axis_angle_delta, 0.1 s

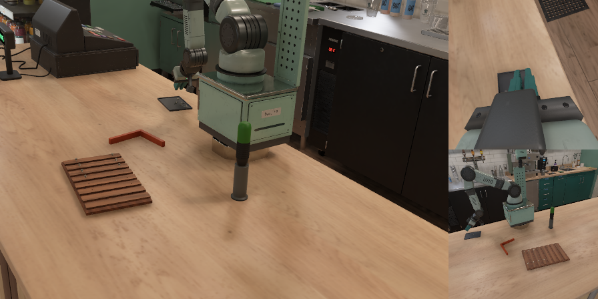R -63 -514 62, -10 -69 -72, -99 15 0, 10. Camera 1018 1282 736, -54 -73 -41, -82 57 6

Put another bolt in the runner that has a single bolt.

position: 0.2 0.1 -0.7; rotation: -0.94 0.13 -0.30 2.0
